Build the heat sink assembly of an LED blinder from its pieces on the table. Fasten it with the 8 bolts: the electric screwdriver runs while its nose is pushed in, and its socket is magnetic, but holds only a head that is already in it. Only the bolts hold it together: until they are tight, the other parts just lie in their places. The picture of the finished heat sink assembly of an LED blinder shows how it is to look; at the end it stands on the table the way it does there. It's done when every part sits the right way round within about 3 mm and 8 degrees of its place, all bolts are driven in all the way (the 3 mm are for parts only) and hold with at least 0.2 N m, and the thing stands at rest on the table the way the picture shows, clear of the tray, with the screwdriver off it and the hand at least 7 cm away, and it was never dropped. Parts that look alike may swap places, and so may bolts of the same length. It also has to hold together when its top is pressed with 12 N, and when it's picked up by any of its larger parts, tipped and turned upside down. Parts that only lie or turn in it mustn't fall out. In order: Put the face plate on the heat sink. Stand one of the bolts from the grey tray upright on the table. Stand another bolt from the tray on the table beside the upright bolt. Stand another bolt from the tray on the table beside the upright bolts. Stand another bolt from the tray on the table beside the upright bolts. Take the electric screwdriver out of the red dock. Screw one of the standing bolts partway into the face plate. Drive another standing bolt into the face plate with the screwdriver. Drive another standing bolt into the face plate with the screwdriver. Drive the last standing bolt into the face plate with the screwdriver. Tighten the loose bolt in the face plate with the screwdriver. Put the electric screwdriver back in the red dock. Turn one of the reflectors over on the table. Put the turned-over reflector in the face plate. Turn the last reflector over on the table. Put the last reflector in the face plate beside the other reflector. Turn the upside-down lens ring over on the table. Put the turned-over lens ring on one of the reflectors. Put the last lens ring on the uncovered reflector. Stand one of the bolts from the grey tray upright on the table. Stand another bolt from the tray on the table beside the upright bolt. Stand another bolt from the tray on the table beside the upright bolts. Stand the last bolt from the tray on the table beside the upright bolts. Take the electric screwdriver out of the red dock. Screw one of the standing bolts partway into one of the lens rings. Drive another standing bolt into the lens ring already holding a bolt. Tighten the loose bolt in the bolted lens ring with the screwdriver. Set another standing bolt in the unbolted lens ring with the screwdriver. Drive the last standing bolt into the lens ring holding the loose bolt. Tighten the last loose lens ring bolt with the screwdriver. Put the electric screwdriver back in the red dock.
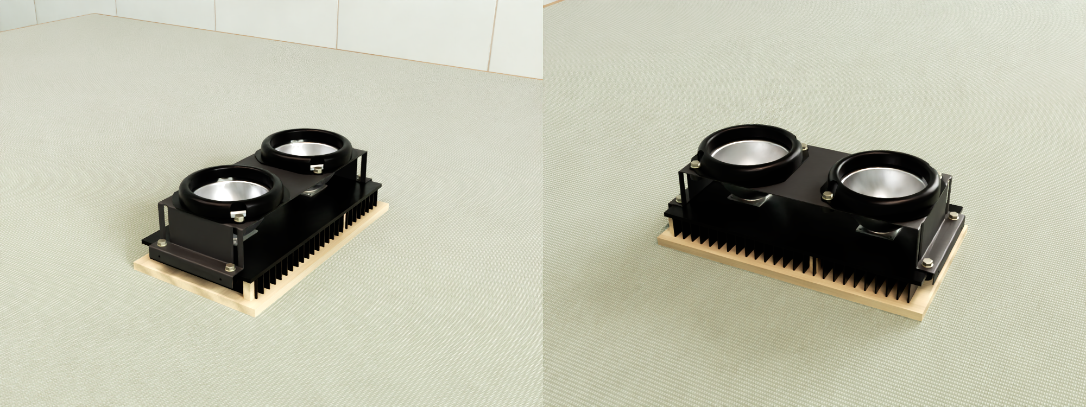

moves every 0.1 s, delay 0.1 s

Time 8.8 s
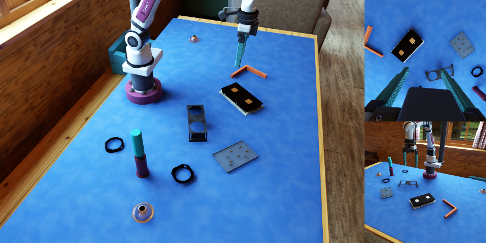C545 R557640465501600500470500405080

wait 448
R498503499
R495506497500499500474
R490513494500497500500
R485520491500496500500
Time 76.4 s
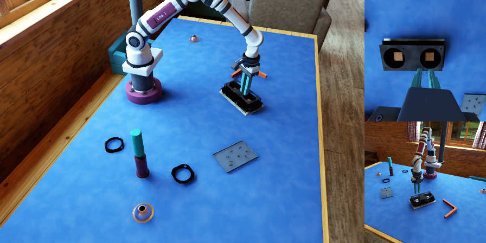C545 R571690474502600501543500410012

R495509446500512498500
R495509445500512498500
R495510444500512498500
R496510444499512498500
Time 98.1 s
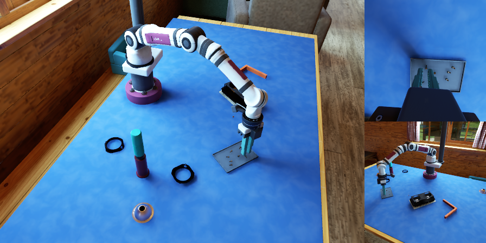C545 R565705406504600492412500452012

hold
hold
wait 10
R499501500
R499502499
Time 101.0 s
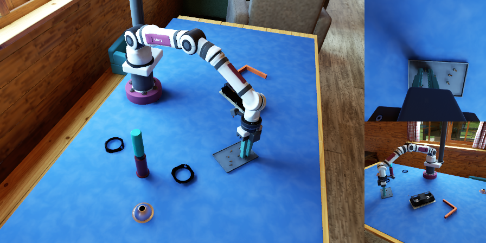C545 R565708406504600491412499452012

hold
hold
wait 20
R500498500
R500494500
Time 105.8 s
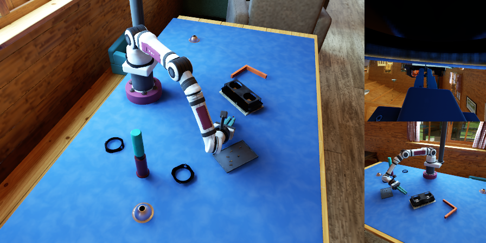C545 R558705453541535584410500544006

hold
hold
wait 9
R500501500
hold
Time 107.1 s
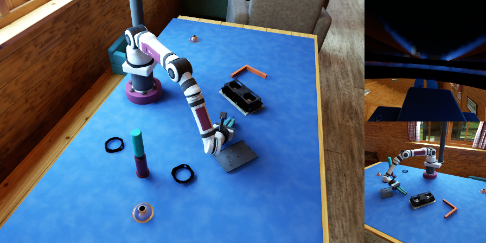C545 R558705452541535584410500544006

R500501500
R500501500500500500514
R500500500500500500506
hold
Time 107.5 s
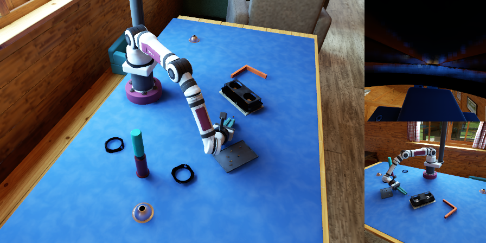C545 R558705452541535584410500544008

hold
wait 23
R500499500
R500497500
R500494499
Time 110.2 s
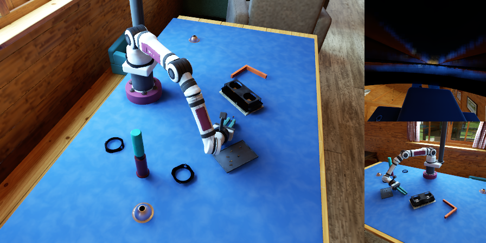C545 R558705452541535584410500544012

R499490497
R498490495498500501500
R499492492496500502500
R500496490492500505500
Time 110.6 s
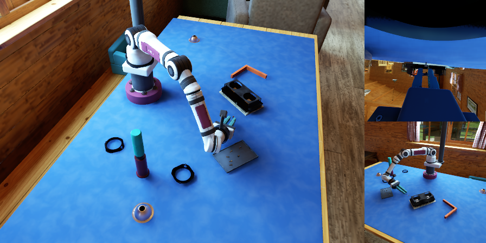C545 R558701451541537583410500544012

R502500487488501507500
R503502483482501510500
R504502479478501512500
R505502476475501513500
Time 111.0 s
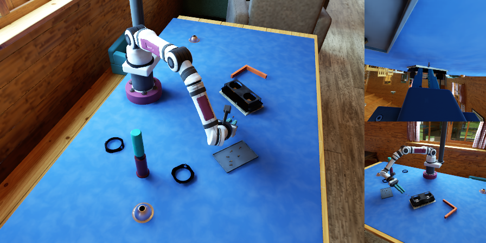C545 R559701445536557573411499545012

R506501474474502514500
R506500474474502514500
R505499473474502514500
R505499472473502514500
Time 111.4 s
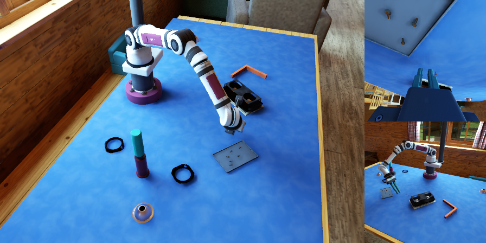C545 R561702434523585547412498547012

R504499472473502514500
R504499474475501514500
R503498476477501513500
R502499480480501511500
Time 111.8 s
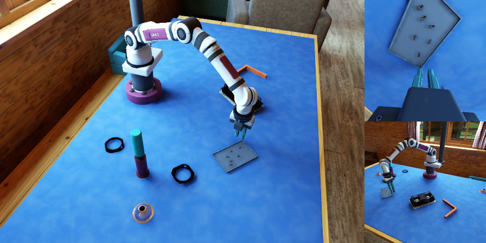C545 R563702423505599513413498550012

R502500484484501508500
R501505490489501505500
R500510495494500503500
R499511498
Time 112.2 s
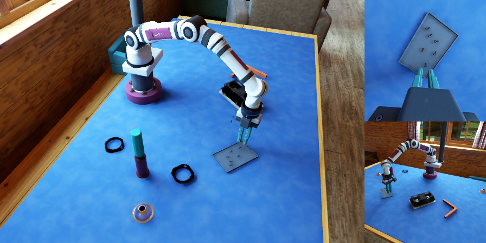C545 R563703417495600493414500551012

R499508500
R500504500
hold
hold
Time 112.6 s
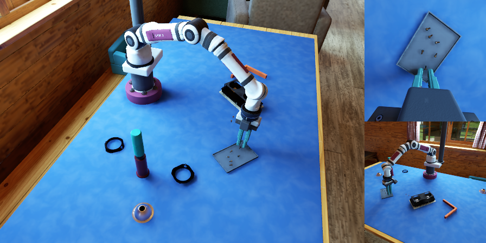C545 R563706417494600492414499551012

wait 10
R499501500
R499502500
R499503500
R499504500
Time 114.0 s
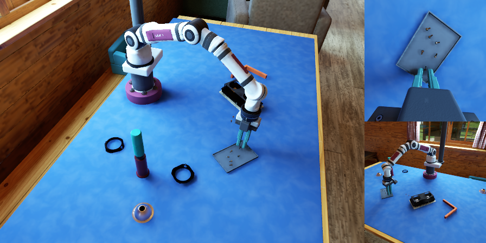C545 R563706417495600492414500551012

R499504500
R500503500
R500502500
R500502500
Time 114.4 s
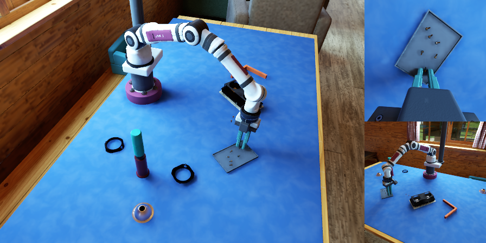C545 R563708417494600492414499551012

R500503500
hold
R500500500
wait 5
R500500500500500500488
hold
hold
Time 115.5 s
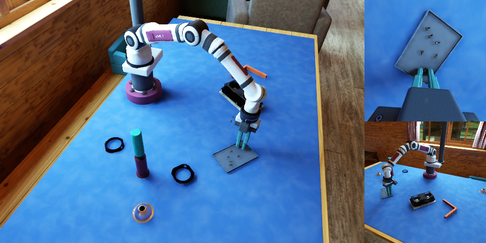C545 R563708417494600492414499551006

hold
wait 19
R500498500
R500494500
R499491501501500499500
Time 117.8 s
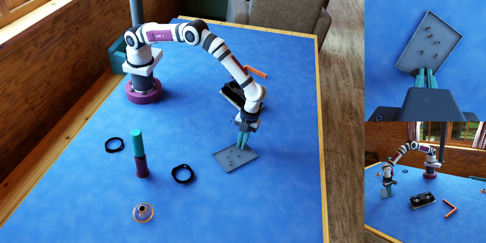C545 R563707417495600492414500551006

R499489502503500498500
R499490505506500497500
R498495510510500495500
R497500515515500492500
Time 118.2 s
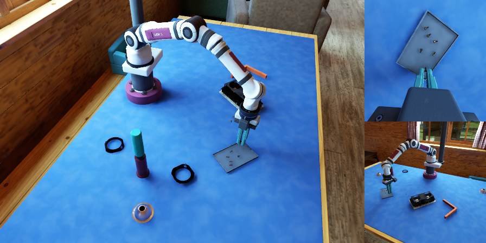C545 R562703419499600500414500551006

R496502519520500489500
R495501522524499486500
R495500524525499485500
R495499525526500485500
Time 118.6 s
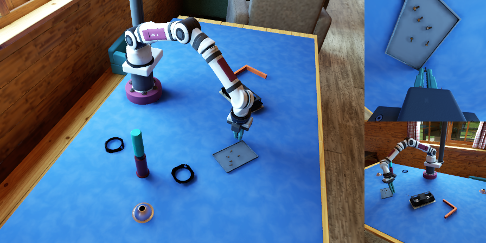C545 R560703428517594530413500550006

R495498524527500485500
R495498524527499484500
R494497523526499484500
R494497522526500485500
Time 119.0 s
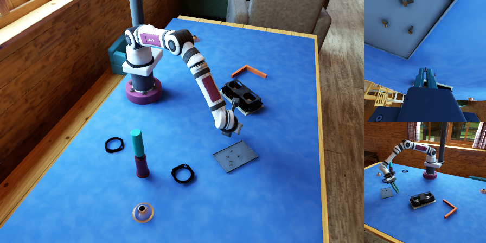C545 R558702438535571561413500550006

R494496520525500486500
R494497518522499488500
R495499514517499491500
R497503510512500493500
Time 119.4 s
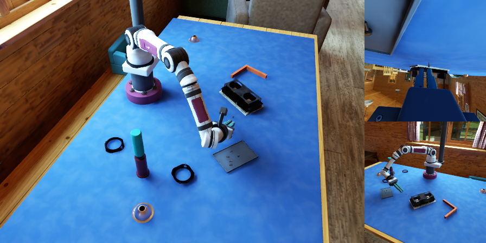C545 R556701445544543579413500549006

R499508507507500496500
R500510504
R500508502
R500505500
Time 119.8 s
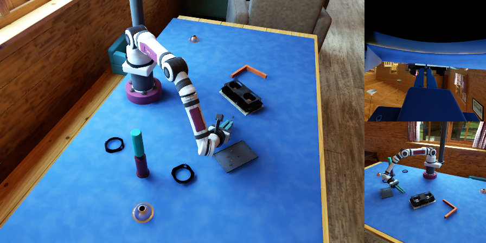C545 R556704447546536581413500549006

hold
R500501500
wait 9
R500501500
R500502500
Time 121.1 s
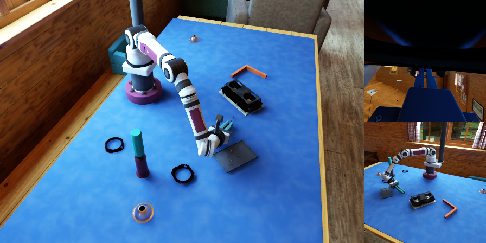C545 R556705447546536581413500549006

R500502500
R500502500
hold
hold
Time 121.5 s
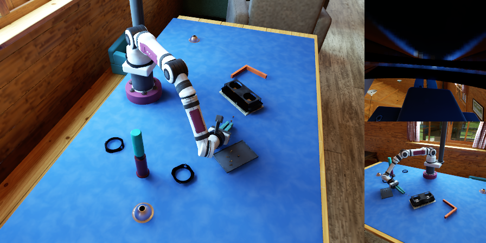C545 R556705447546536581413500549006

R500501500500500500514
R500501500500500500506
hold
hold
hold
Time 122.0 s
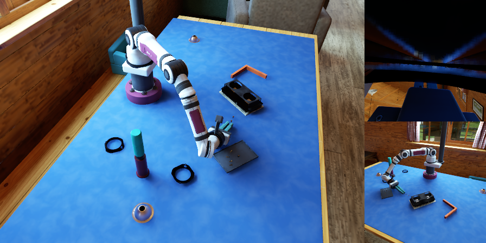C545 R556706447546536581413500549012

hold
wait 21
R500498500
R500496500
R499493498
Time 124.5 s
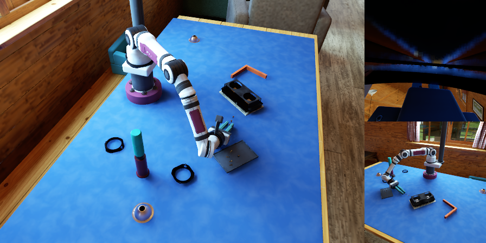C545 R556705447546536581413500549012

R497491496
R497491494498501501500
R499493492496502503500
R500496489493503507500
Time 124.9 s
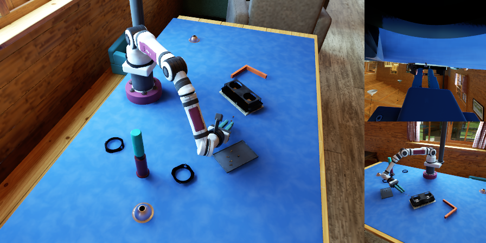C545 R555702445546538580413500550012

R501499486489504511500
R502501482485506515500
R501502478481508517500
R501501475479509519500
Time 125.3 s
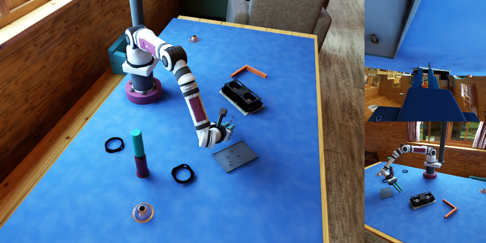C545 R555702438543559568418495557012

R500500474479509520500
R500500474479509520500
R499500475478509520500
R499500475479508520500
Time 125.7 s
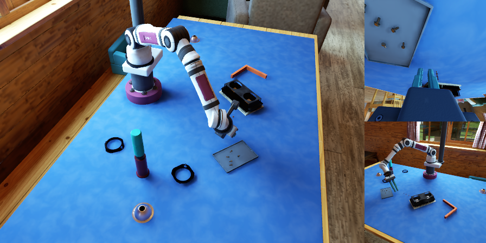C545 R555702427530586542428492569012

R499499475479508520500
R498498475479508519500
R498497477480508518500
R499498481483507515500
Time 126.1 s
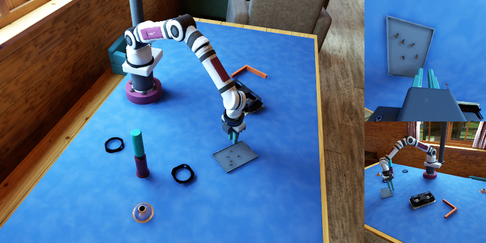C545 R554702417507599512439495579012

R499501486487505512500
R499506491492503508500
R499511496496502504500
R499512499498501502500
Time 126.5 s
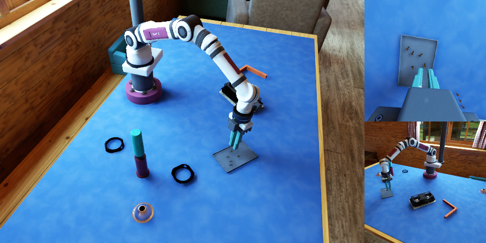C545 R554703412493600496445499583012

R499509499
R500505499
R500502500
hold
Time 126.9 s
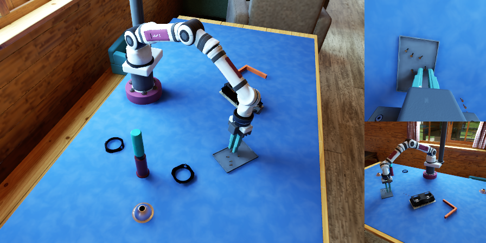C545 R554706411491600495445499584012

hold
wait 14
R500501500
R500502499
R500503499500499500500
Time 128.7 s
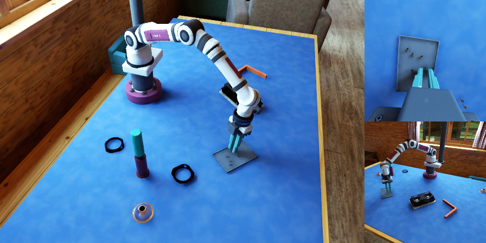C545 R554706411492600495445499584012

R500503500
R500502500
R500502500
R500502500
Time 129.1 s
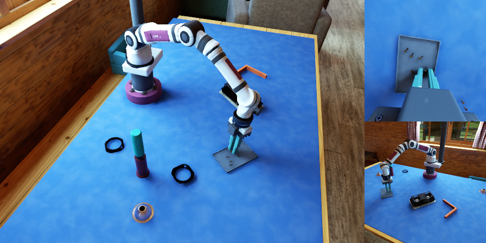C545 R554708411492600495444499583012

hold
R500500500
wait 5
R500500500500500500488
R500500501
hold
hold
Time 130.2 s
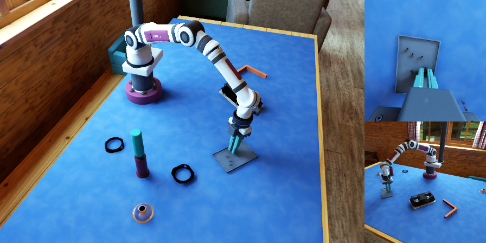C545 R554708411492600495444499583006

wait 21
R500498500
R500494500
R500491500500500499500
R500489502502500498500
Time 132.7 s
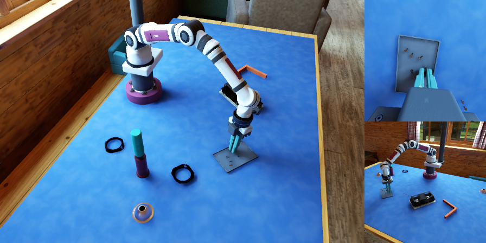C545 R554706411492600495444500583006

R500490505505499496500
R500495509509497492500
R500500514512495488500
R499501518516494484500
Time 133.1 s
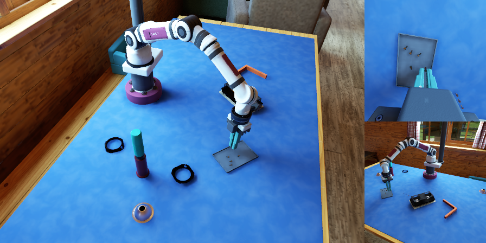C545 R554703414501600504442497581006

R499501521520493482500
R499500522521493480500
R499499523522492479500
R499498523522492479500
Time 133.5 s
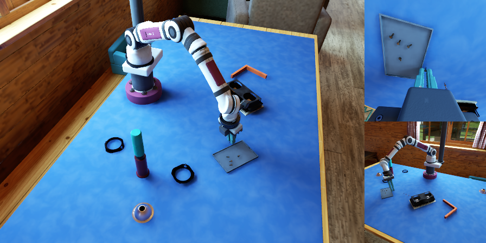C545 R554703423524592531433493574006

R499498523522493479500
R499498523522493479500
R499497523522492479500
R498496521521493480500
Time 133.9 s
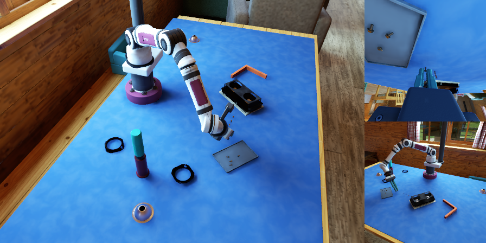C545 R553702433543568559423493564006

R497497518519494482500
R497498514515495485500
R497501510511496489500
R498507506506498494500
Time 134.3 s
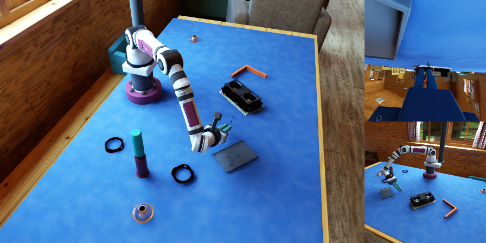C545 R552701439551540576417498556006

R499510503503499498500
R500509501
R500506500
R500503500
